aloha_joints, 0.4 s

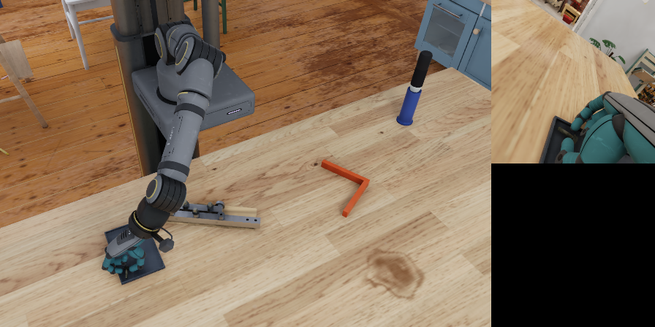R joints 5 66 -37 64 -5 46 95, 535 -338 3, 15 -5 -99, -32 -95 0, 5, tips 15 26 90, 15 52 91, 6 36 62. Torso joints 463. Base. Camera 1116 -384 846, -62 36 -70, 49 87 1
[0.093, 1.144, -0.648, 1.114, -0.087, 0.809, 1.661, 0.07, 0.015, 0.026, 0.090, 0.015, 0.052, 0.091, 0.006, 0.036, 0.062, 0.463, 0.000, 0.000, 0.000]

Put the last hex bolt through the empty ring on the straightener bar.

[0.086, 1.141, -0.648, 1.117, -0.087, 0.814, 1.663, 0.08, 0.015, 0.026, 0.090, 0.015, 0.053, 0.091, 0.006, 0.037, 0.062, 0.463, 0.000, 0.000, 0.000]
